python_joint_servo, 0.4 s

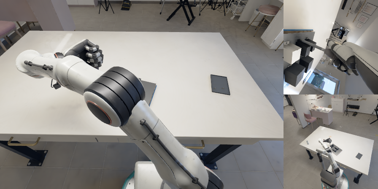R joints -56 39 69 -115 126 -14, 558 312 176, 1 -96 -28, 100 3 -5, 0, tips 93 135 113, 31 45 97, 8 45 81, -17 45 74, -41 60 63. Torso joints 290. Base. Head 0 50. Camera 18 159 592, 64 0 -77, 0 -100 0
arm.servo_j([-0.985, 0.679, 1.207, -2.007, 2.206, -0.251])
arm.gripper.move(0.000)
arm.move_thumb(0.093, 0.135, 0.113)
arm.move_index(0.031, 0.045, 0.097)
arm.move_middle(0.008, 0.045, 0.081)
arm.move_ring(-0.017, 0.045, 0.074)
arm.move_little(-0.041, 0.060, 0.063)
torso.move(0.290)
base.move(0.000, 0.000, 0.000)
head.move(0.000, 0.874)

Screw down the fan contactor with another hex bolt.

arm.servo_j([-0.980, 0.662, 1.233, -1.991, 2.188, -0.226])
arm.move_thumb(0.091, 0.136, 0.114)
arm.move_index(0.031, 0.045, 0.092)
arm.move_middle(0.008, 0.049, 0.081)
arm.move_ring(-0.016, 0.048, 0.071)
arm.move_little(-0.041, 0.059, 0.064)
